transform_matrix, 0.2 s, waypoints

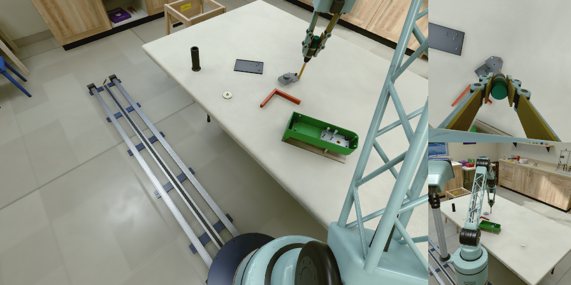R 872 -168 166, 1 1 -100, -3 -100 -1, 33. Base. Head 2 57. Camera 50 213 664, 55 2 -84, 4 -100 0
matrix: 1.000 -0.028 0.006 0.872 -0.028 -1.000 0.006 -0.168 0.006 -0.006 -1.000 0.166; gripper: 0.033
base: 0.000 0.000 0.000
head: 0.043 0.989

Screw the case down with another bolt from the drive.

matrix: 0.923 -0.384 0.009 0.871 -0.384 -0.923 0.011 -0.167 0.004 -0.014 -1.000 0.165; gripper: 0.000
